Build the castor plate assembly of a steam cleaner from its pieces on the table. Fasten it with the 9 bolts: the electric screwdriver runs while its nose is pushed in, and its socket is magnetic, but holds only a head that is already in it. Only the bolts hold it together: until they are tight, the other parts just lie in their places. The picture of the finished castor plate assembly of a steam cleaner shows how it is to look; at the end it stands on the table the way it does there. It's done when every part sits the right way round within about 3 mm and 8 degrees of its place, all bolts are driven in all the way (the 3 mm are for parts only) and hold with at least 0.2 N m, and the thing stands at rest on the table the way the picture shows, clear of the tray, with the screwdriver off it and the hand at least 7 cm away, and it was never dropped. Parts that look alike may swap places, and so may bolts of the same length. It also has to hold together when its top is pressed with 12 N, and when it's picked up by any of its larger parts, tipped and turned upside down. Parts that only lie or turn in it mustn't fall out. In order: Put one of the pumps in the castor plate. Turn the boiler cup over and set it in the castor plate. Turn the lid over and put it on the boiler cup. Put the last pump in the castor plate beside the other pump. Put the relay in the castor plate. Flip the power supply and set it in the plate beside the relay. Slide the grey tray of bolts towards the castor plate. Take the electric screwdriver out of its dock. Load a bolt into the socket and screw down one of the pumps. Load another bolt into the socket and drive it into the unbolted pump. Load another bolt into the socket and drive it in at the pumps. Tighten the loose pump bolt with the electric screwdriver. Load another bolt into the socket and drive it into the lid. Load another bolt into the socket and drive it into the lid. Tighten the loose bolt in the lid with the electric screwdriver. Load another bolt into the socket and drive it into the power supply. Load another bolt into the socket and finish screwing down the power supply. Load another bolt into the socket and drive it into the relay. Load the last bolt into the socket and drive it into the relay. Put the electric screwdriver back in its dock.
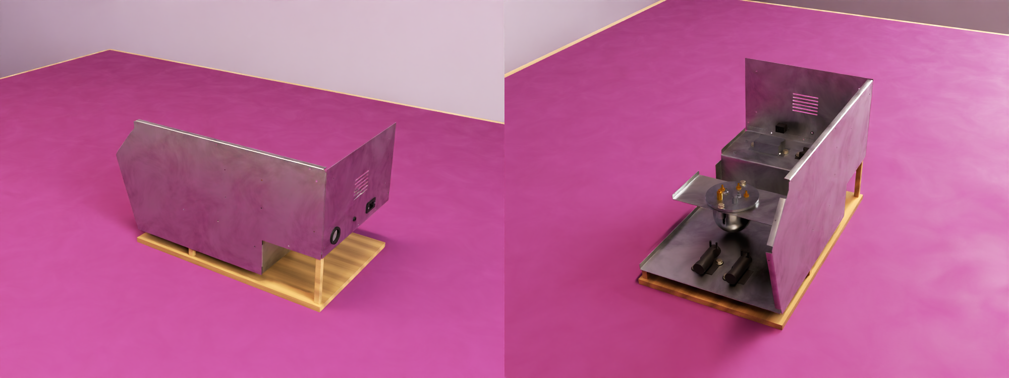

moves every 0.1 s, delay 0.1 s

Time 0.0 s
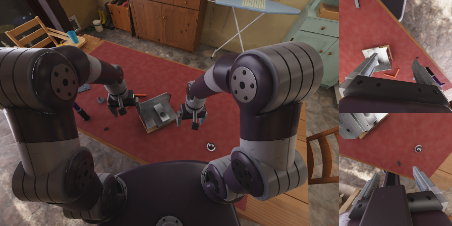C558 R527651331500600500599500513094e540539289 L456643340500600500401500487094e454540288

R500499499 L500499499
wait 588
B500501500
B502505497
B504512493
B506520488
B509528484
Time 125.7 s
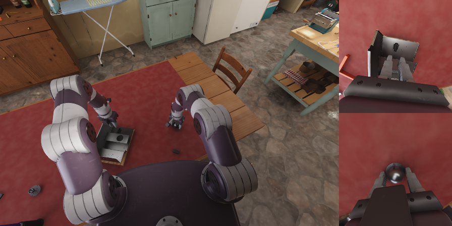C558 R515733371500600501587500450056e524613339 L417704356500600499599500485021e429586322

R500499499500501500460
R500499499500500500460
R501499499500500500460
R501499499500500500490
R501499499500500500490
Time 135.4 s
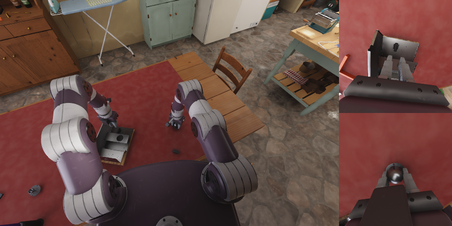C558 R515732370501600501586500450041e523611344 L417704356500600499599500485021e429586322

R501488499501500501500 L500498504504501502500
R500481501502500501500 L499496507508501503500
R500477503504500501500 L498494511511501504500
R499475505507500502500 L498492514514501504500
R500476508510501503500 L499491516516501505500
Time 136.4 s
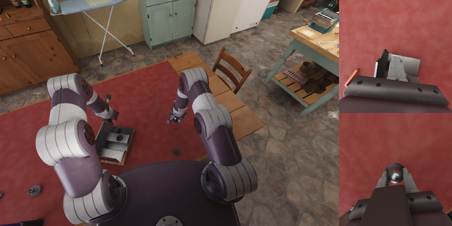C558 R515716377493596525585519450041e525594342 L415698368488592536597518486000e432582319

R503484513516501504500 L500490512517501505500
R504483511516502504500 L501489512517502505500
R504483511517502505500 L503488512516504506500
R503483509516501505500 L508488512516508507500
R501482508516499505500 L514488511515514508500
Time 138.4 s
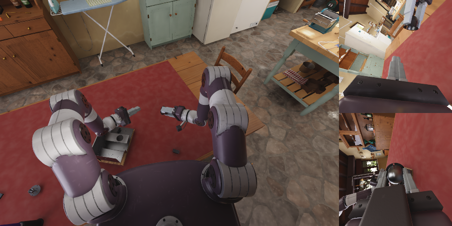C558 R493680365411529535532594505041e546595344 L462675368577519561509591460000e423599317

R492480465495478517500 L523489471521529499500
R496482466495477515500 L521490471520528499500
R498485469495479512500 L519492473518525499500
R499488474495482510500 L519494478515520499500
R500492481497487507500 L518496486510514499500
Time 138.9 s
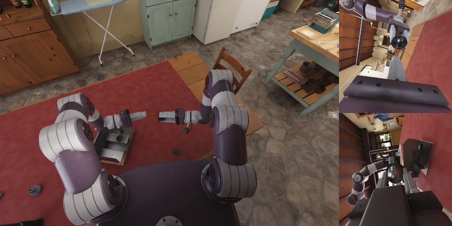C558 R490671349400505499505600502041e548600345 L473670354597503523499600492000e425604320

R501495488498491504500 L515497494506508499500
L511498498
L507499498501501500500
hold
L501500499
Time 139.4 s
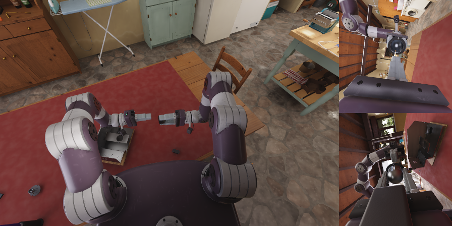C558 R490669345401500488500600500041e548601345 L479670351599500513500600500000e429605321

hold
hold
R500499499
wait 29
L504499496
L508499492
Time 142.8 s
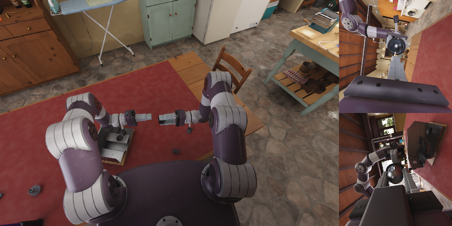C558 R490669345401500488500600500041e548601345 L480670351599500513500600500000e429605321

L513498488
L516498485
L518498487500500501500
L518498493
L517498497
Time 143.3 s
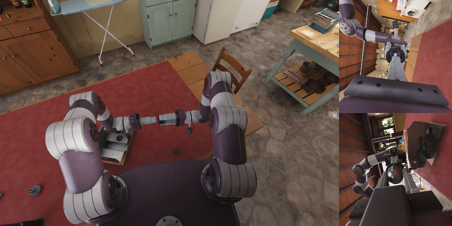C558 R490669345401500488500600500041e548601346 L488669346599501513499600500000e434602321

L515499500
L510500500
L505500499
hold
L501499499501500500514
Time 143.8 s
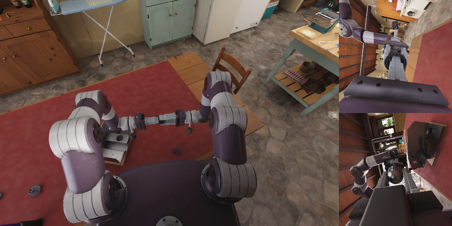C558 R490669345401500488500600500041e548601345 L492669346599501513499600500000e438602322

L500499499501500500513
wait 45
R500499499501500500500
hold
hold
hold
hold
hold
hold
hold
hold
hold
hold
hold
hold
hold
hold
hold
hold
hold
hold
R500499499500500500514
hold
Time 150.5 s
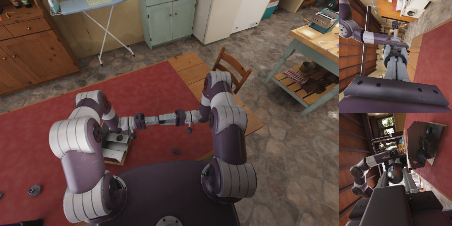C558 R490669345401500488500600500043e548601345 L492669346599501513499600501007e438602322

hold
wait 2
R505500500501500500500 L496499498
R510500501501501500500 L490500497499499500500
R515500506503504498500 L484501500496496500500
R518500510506508496500 L481502505493492501500
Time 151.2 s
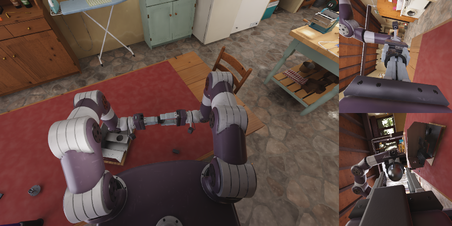C558 R493669346401500489500600501055e551601345 L490670346599501514499600499007e435602321

R519502517509513493500 L478503512489486501500
R519502523513518491500 L477504518485481502500
R519502528516521487500 L477506522481477502500
R518502530518522484500 L477507524479474502500
R519502529518520481500 L476508524479473502500
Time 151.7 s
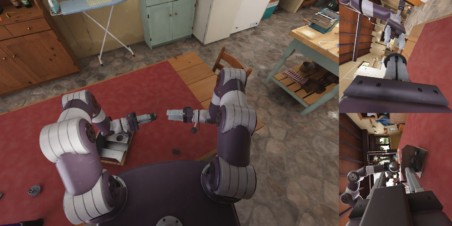C558 R503671358403516520520596520055e559592342 L478672355590511542500596473008e429597318

R521502528517518478500 L474509522479472501500
R522503527516517476500 L472509520479471500500
R523504525515515475500 L469508518479471499500
R526503523513513474500 L466508517480471498500
R529501520512512474500 L465508514481470497500
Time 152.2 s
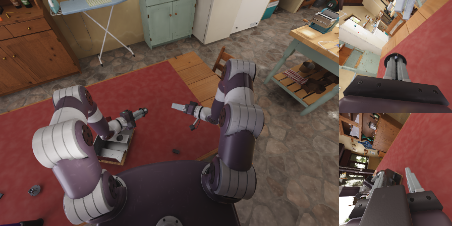C558 R514673372426540554562571533055e557580338 L463677366560534572522580444008e430589316

R532500516510510473500 L465508510481469496500
R534500512508509473500e493480494 L465508506482469495500
R535499510505509473500 L465507504484469494500
R534499508503508473500 L465508502485468493500
R533500506501507474500 L465509498486467492500
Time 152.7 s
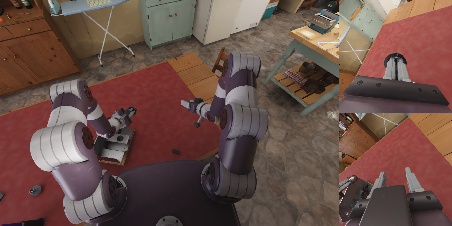C558 R532675380460558571592529528055e554572334 L445684370522555581561557444008e434583316

R533499504500507475500 L467508495487467491500
R532500500497506477500 L470508492488468491500
R530501497494506479500 L473508490489470491500
R527501494492505483500 L479507488488476493500
R523501491489504487500 L484506486487482494500
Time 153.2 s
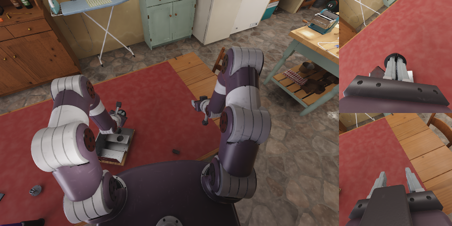C558 R548675381494571571598491518055e551566330 L429689367491571570591534477008e437579316

R518500488487504492500 L489505484485488495500
R512500486486503496500 L493505483484493495500
R509500484485503498500 L497505481483496496500
R507500483485503500500 L498506479482497496500
R506501483484502501500 L499506478481498495500
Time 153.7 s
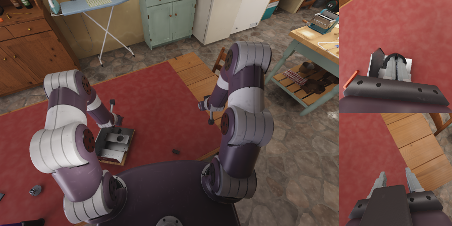C558 R556676374505585552598485516055e552559326 L425692358488588545597521485008e436574315

R506500483484502502500 L498507477481498495500
R505499481484502502500 L498506477481498495500
R505499479484503502500 L499506477482498495500
R505500479483503502500 L499505478483499495500
R506500479483503502500 L499504480486499495500
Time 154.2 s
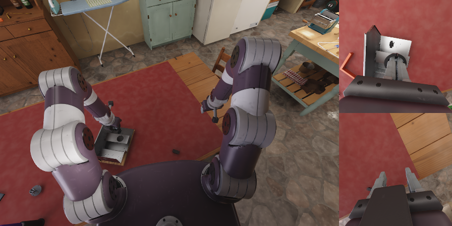C558 R559677364503597526599492515055e554556324 L424696347496599514598507484008e433574316

R505499481485502502500 L499503486490498497500
R505499483487501502500 L500502490493499498500
R503499487490501501500
R502499491494501501500
R501499494497501500500
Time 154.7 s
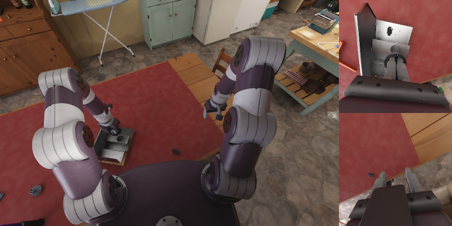C558 R561677356501600503599499513055e556557324 L424697341500600500599500485008e432575317

hold
hold
hold
L500499499
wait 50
L500501499
L500507499500501500500
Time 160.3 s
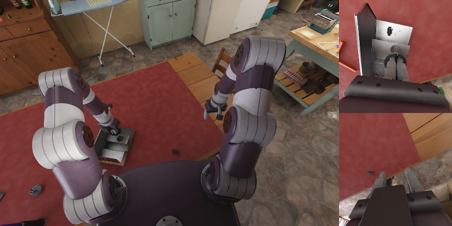C558 R561677355501600502599499512055e556557324 L424697341500600500599500485008e432575317

L500516499501502500500
L500528499502503500500
L499535498
L500534498
L501527499
